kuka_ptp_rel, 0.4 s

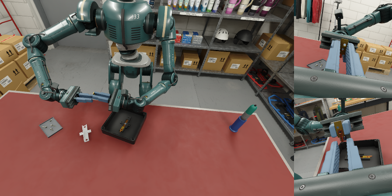R joints 64 52 -96 84 5 58 -123, 459 -113 196, 0 100 1, 100 0 -1, 15. L joints 28 13 -39 81 -54 55 -90, 459 -82 219, 0 -98 18, -100 0 0, 12. Torso joints 414. Base. Camera 899 171 677, -70 -2 -71, -8 100 5

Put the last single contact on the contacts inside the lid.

R: PTP_REL {A1 -0.24, A2 -0.82, A3 0.25, A4 0.23, A5 -0.06, A6 -1.06, A7 -0.03}
L: GRIP(0.0)
